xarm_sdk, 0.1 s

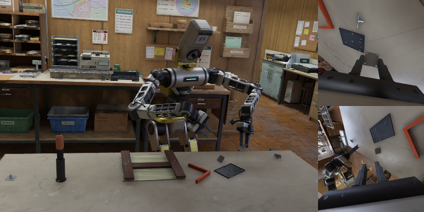R 467 -136 965, 0 73 -68, 0 -68 -73, 24. L 501 120 864, 38 -34 -86, -4 93 -38, 39. Base. Camera 1575 -1142 1515, -81 51 -28, 51 85 6
right.set_servo_cartesian([466.7, -136.0, 964.6, -132.8, 0.0, -0.4])
right.set_gripper_position(187)
left.set_servo_cartesian([501.2, 119.7, 863.9, -156.4, 19.7, -169.1])
left.set_gripper_position(302)
base.move(0.0, 0.0, 0.0)

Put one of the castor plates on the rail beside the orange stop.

right.set_servo_cartesian([467.6, -134.1, 964.4, -131.8, 0.1, -0.4])
right.set_gripper_position(211)
left.set_servo_cartesian([500.7, 109.2, 867.6, -154.5, 22.0, -171.9])
left.set_gripper_position(225)
